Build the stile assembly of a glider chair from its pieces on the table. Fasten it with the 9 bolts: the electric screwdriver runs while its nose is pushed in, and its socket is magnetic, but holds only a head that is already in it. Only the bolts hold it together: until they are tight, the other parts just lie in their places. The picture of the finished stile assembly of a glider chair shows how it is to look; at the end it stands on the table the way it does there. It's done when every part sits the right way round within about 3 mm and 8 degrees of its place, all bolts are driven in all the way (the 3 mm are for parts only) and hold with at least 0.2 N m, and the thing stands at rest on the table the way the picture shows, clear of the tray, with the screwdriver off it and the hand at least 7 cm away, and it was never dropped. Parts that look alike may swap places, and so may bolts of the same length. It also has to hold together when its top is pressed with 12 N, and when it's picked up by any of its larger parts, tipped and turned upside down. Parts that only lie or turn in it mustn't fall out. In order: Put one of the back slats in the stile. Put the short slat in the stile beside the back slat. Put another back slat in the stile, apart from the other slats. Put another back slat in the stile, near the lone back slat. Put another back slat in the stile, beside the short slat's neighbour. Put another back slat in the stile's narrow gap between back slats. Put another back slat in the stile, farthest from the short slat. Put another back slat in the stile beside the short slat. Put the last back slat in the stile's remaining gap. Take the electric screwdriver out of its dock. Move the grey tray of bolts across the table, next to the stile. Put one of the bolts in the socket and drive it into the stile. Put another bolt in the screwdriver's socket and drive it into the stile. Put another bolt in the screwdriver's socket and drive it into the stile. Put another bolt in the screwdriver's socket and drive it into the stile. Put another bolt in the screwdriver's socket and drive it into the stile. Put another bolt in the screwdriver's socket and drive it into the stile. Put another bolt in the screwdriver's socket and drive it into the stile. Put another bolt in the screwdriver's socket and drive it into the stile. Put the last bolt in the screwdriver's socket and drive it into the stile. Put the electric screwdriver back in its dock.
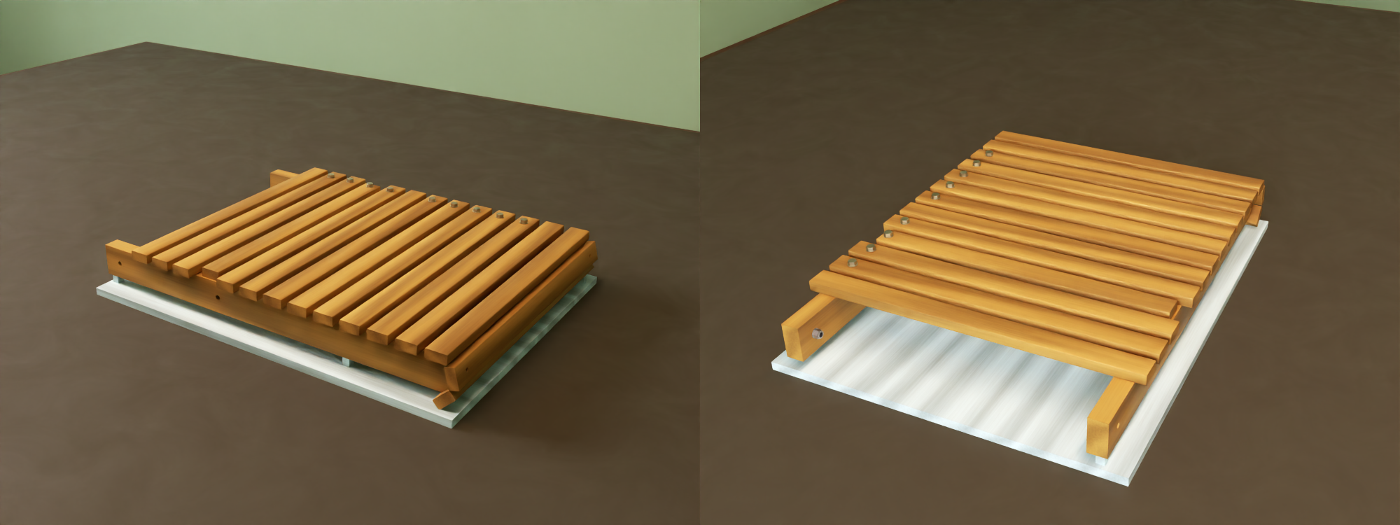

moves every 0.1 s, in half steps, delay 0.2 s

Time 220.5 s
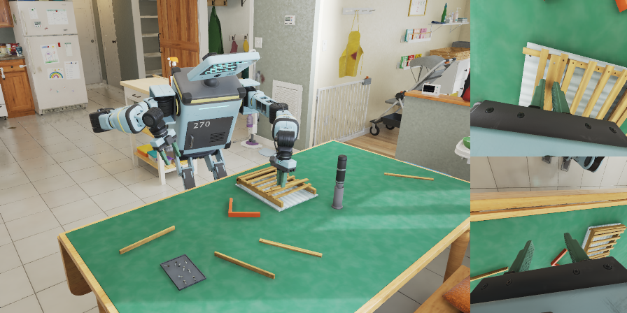C522 R429659630533594508559473576060e343622659 L548684614494600494440501580014e552624694

L500514498
L498508500
L500504500
L500504502
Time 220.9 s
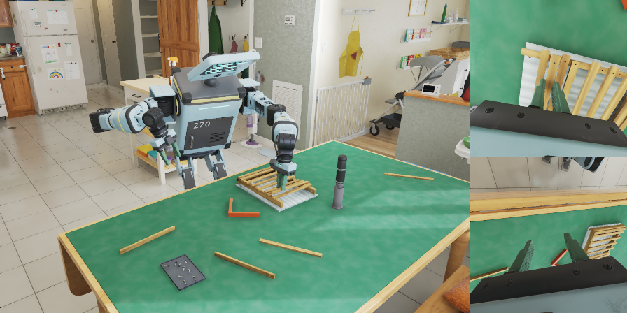C522 R429659630533594508559473576060e343622659 L548687614494600495441500580014e549625693

L498502502
L496502504
hold
L498502502500500502500
